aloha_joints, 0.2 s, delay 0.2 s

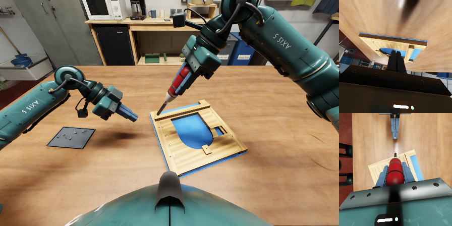R joints 86 30 -58 101 -78 91 -30, 431 -25 235, -1 50 -86, 97 20 11, 34. L joints 52 52 -44 111 -79 79 -35, 426 130 109, 0 -67 -74, 100 7 -7, 2. Torso joints 262. Base. Head 0 44. Camera 112 0 433, 72 0 -69, 0 -100 0
[0.908, 0.901, -0.768, 1.934, -1.379, 1.373, -0.612, 0.01, 1.496, 0.523, -1.019, 1.768, -1.364, 1.593, -0.520, 0.31, 0.262, 0.000, 0.000, 0.000, 0.001, 0.767]

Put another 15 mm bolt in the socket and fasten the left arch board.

[0.860, 0.781, -0.765, 1.922, -1.393, 1.241, -0.689, 0.00, 1.497, 0.524, -1.018, 1.769, -1.363, 1.593, -0.520, 0.00, 0.262, 0.000, 0.000, 0.000, 0.002, 0.767]
